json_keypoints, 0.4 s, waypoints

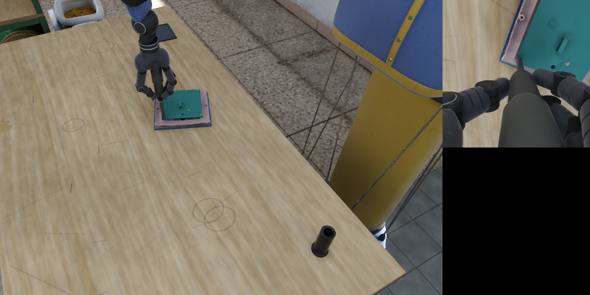R 635 -435 920, -1 0 -100, -100 9 1, 17, tips 0 -17 176, 15 28 177, -15 18 177. Base. Camera 912 481 1696, -33 -57 -75, -87 49 1
{"arm": {"points": [636.1, -436.0, 1040.5, 653.2, -437.2, 920.2, 615.9, -433.7, 920.7], "thumb": [0.0, -16.7, 175.7], "index": [15.2, 27.9, 177.3], "middle": [-15.2, 18.4, 177.2]}, "base": [0.0, 0.0, 0.000]}

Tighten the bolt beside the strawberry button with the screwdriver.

{"arm": {"points": [635.9, -437.6, 1036.8, 645.4, -437.9, 916.7, 623.0, -435.8, 917.0], "thumb": [0.0, 1.5, 167.5], "index": [15.2, 16.3, 174.1], "middle": [-15.2, 2.2, 171.0]}}
